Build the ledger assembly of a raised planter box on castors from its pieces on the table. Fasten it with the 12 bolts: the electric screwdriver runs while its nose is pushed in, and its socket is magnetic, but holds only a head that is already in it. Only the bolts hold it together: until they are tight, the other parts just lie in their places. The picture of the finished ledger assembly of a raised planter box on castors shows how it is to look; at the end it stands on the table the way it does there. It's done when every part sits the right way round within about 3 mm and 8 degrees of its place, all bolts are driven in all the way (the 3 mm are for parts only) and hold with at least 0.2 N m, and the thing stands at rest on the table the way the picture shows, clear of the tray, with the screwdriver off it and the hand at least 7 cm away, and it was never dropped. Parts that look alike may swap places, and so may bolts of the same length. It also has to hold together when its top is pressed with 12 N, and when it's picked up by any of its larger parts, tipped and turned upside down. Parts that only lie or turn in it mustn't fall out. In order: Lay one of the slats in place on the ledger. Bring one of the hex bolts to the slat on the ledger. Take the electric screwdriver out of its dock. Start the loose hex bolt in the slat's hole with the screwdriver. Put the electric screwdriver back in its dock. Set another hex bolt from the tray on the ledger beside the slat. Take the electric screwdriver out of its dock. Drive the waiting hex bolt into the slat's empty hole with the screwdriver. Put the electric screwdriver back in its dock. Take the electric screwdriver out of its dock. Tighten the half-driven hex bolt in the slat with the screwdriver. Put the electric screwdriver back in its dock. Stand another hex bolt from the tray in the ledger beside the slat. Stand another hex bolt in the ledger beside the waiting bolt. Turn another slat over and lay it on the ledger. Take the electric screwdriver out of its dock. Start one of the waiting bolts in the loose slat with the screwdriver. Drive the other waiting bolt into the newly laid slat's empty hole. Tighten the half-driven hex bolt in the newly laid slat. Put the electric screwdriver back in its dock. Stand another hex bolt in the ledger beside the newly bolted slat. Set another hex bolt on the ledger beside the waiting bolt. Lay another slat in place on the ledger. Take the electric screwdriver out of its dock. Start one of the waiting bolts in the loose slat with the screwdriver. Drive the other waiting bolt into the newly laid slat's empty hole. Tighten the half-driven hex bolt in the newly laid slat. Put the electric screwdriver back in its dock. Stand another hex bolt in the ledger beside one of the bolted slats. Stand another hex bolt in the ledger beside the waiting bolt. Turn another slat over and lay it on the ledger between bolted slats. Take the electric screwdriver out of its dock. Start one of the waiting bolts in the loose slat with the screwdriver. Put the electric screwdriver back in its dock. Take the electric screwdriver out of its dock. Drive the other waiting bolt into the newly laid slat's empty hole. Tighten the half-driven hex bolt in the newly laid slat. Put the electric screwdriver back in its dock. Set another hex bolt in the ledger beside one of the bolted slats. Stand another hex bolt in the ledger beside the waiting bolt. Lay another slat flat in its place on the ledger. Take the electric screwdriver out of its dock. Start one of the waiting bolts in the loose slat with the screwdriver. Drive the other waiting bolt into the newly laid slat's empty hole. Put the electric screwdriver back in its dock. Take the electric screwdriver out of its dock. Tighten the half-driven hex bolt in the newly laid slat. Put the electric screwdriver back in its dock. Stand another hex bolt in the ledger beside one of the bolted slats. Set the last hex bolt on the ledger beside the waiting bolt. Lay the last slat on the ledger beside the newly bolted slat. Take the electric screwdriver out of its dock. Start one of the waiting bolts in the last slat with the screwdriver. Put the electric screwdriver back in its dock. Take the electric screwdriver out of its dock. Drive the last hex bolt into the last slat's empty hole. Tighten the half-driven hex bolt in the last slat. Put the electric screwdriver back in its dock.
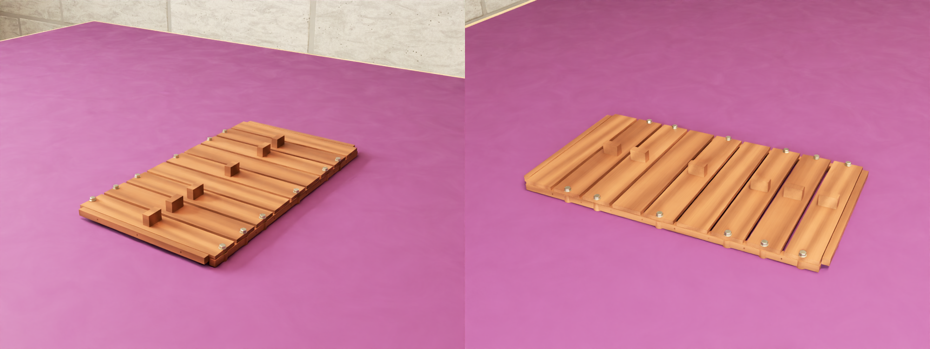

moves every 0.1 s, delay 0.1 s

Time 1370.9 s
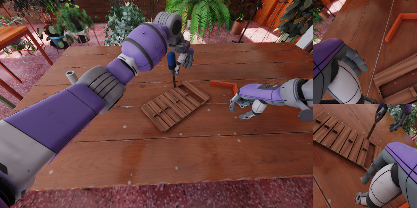C550 R572580316500600501447500585009t515530624i515564625m507544574r490540566e620551233 L534580378499600496426497433056t515488624i521418625m504418625r488417622e468550311 E513550

L499481500
L500473500m500499500
L501469499
L502468500
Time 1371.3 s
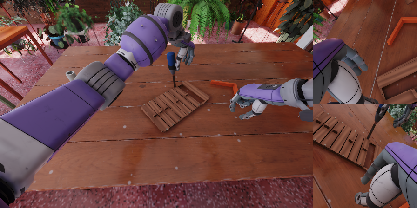C550 R572580316500600501447500585009t515530624i515564625m507544574r490540566e620551233 L533573378499600497426497433056t515489624i521418625m504418625r488417622e469547312 E513550

L501469500t500501500i500499500r500499500
L500469500
L498470501
L493476501500500498500
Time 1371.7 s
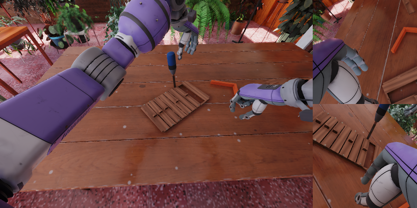C550 R572580316500600500447500585009t515530624i515564625m507544574r490540566e620551233 L534559378499600496426497433057t515489624i521417625m504417625r488417622e470539314 E513550

L487485500501500496500
L479495501501500494500
L474499502502500492500
L473503502502499492500
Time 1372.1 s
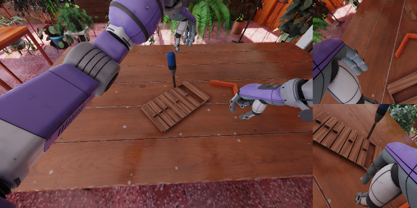C550 R572580316500600501447500585009t515530624i515564625m507544574r490540566e620551233 L530552378503600498426501433058t515489624i521417625m504417625r488417622e465539315 E513550

L474503501501499492500
L477503501501500492500
L480503501501500493500
L488502501
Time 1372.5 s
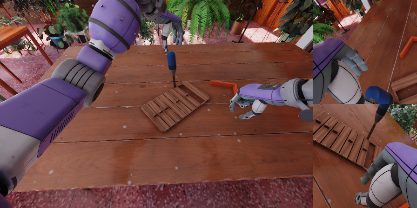C550 R572580316500600501447499585009t515530624i515564625m507544574r490540566e620551233 L519553379515599500427511432058t515489624i521417625m504417625r488416622e454547313 E513550

hold
hold
hold
hold
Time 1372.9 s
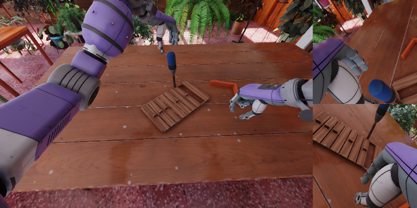C550 R572580316500600500447500585009t515530624i515564625m507544574r490540566e620551233 L515553379520598501428515432058t515489624i521417625m504417625r488416622e452549312 E513550

hold
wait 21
L500503500
L503509500
L505516500500501500500t500498500i500501500r500501500
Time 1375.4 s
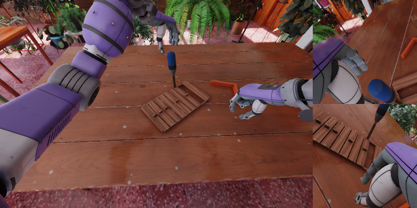C550 R572580316500600501447500585009t515530624i515564625m507544574r490540566e620551233 L515554379520598501428515432058t515489624i521417625m504417625r488416622e452549312 E513550

L506521499t501494500i500504500m500502500
L506522499t501489499i499507500m500503500r500502500
L506521499t501482497i499510499m500506499
L505521500t500502500i500501500m500502500r500503500
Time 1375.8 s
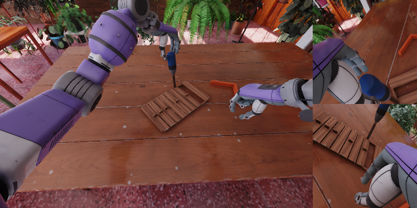C550 R572580316500600501447500585009t515530624i515564625m507544574r490540566e620551233 L518563379520598501428515433046t516482624i521422625m504419625r488418622e453554311 E513550

L504520501i500497500
L504521501t499509502i500496501m500500501r500502500
L504519500t500503500i500499500
L503516500m500501500e498505497
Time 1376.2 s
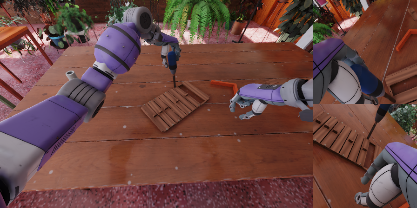C550 R572580316500600501447500585009t515530624i515564625m507544574r490540566e620551233 L520570379520598501428515433049t515485624i521421625m504421625r488420622e453558309 E513550

L502508500
L500502500
hold
hold
hold
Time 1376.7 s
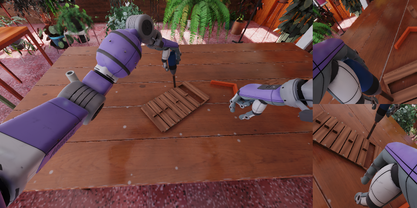C550 R572580316500600500447500585009t515530624i515564625m507544574r490540566e620551233 L521575379520598501428515433048t515485624i521422625m504422625r488421622e453559308 E513550

L500501500t500497500i500501500m500501500r500502500
L500503501501500501500t500492500i500504500m500502500
L501505501t501488498i500507499m500504499r500502500
L502505501t501485498i500509499m500505499
L502504500t500505500i500498500m500499500
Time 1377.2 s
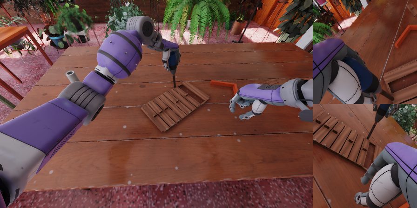C550 R572580316500600500447500585009t515530624i515564625m507544574r490540566e620551233 L521576380519598502427515433035t516476623i521427625m504425625r488422622e453559308 E513550

L502504500t499509502i500496501m500498501
L500500500t499511502i500496501
Lt500504500i500498500
Li501500500
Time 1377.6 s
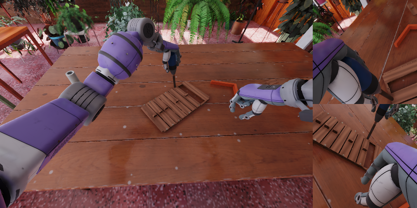C550 R572580316500600500447500585009t515530624i515564625m507544574r490540566e620551233 L521577380519598502427515433045t515483625i521423625m504424626r488423622e453560308 E513550

Lt500498500i500501500
Lt500499500
hold
hold
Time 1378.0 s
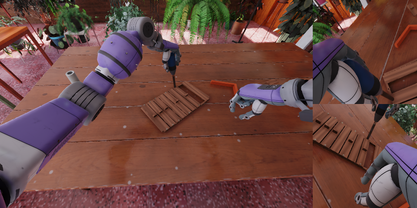C550 R572580316500600501447500585009t515530624i515564625m507544574r490540566e620551233 L521576380519598502427515433045t515483624i521424625m504424626r488423622e453560308 E513550

hold
hold
hold
hold
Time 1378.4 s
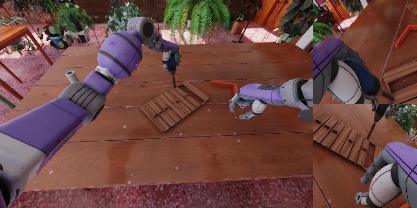C550 R572580316500600501447500585009t515530624i515564625m507544574r490540566e620551233 L521576380519598502427515433044t515483624i521424626m504424626r488423622e453560308 E513550

hold
hold
hold
hold
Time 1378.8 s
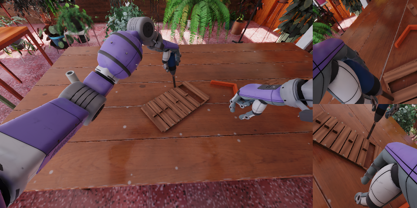C550 R572580316500600501447500585009t515530624i515564625m507544574r490540566e620551233 L521576380519598502427515433044t515483624i521424626m504424626r488423622e453560308 E513550

hold
hold
hold
hold
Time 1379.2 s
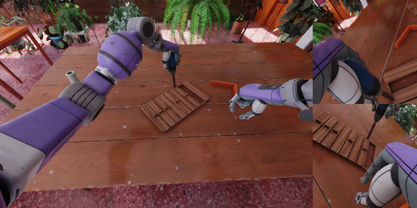C550 R572580316500600501447500585009t515530624i515564625m507544574r490540566e620551233 L521576380519598502427515433044t515483624i521424626m504424626r488423622e453560308 E513550

hold
hold
hold
hold
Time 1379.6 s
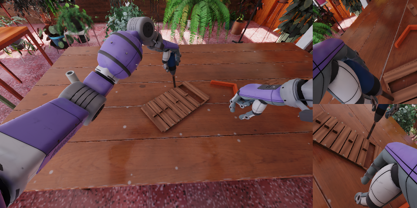C550 R572580316500600501447500585009t515530624i515564625m507544574r490540566e620551233 L521576380519598502427515433044t515483624i521424626m504424626r488423622e453560308 E513550

hold
hold
hold
hold
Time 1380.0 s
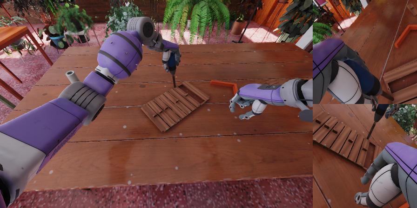C550 R572580316500600501447500585009t515530624i515564625m507544574r490540566e620551233 L521576380519598502427515433045t515483624i521424626m504424626r488423622e453560308 E513550

hold
hold
hold
hold
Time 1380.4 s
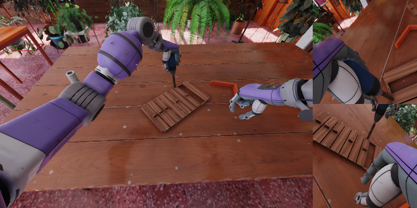C550 R572580316500600501447500585009t515530624i515564625m507544574r490540566e620551233 L521576380519598502427515433045t515483624i521424626m504424626r488423622e453560308 E513550

hold
hold
hold
hold
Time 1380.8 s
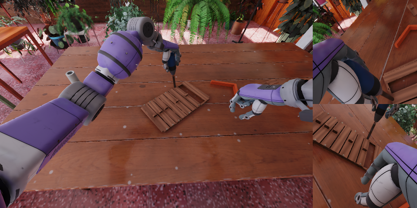C550 R572580316500600501447500585009t515530624i515564625m507544574r490540566e620551233 L521576380519598502427515433045t515483624i521424626m504424626r488423622e453560308 E513550

hold
hold
hold
hold
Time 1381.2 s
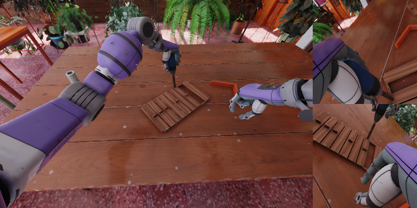C550 R572580316500600501447500585009t515530624i515564625m507544574r490540566e620551233 L521576380519598502427515433045t515483624i521424626m504424626r488423622e453560308 E513550

hold
hold
hold
hold
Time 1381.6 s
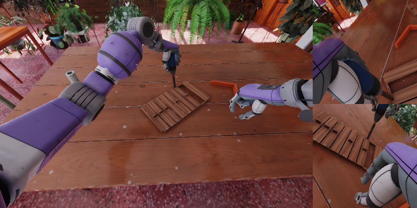C550 R572580316500600501447500585009t515530624i515564625m507544574r490540566e620551233 L521576380519598502427515433045t515483624i521424626m504424626r488423622e453560308 E513550

hold
hold
hold
hold
